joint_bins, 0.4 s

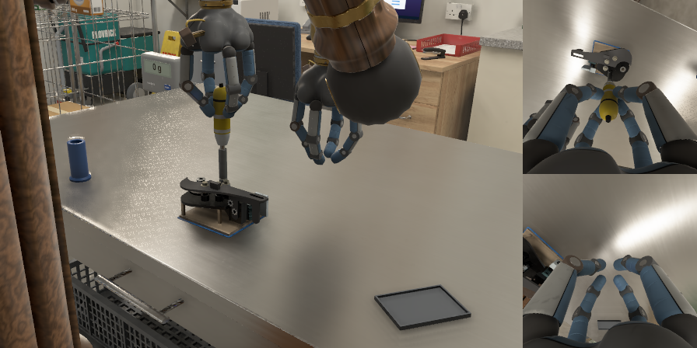R joints 52 30 -61 87 26 -101 121, 664 -345 108, -1 0 -100, -34 -94 0, 28, tips 0 -24 179, 23 0 179, 0 23 179, -24 0 179. L joints 6 48 -73 89 47 -100 13, 588 -150 213, 0 -3 -100, -52 85 -3, 23, tips 0 21 178, 22 -7 177, -6 -22 177, -20 5 177. Torso joints 512. Base. Camera -404 -375 488, 92 14 -37, 15 -99 1

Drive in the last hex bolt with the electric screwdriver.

128 128 128 128 128 128 128 36 128 128 128 128 128 128 128 128 128 128 128 128 128 128 128 128 128 128 128 11 128 128 128 128 128 128 128 128 128 128 127 128 128 128 128 128
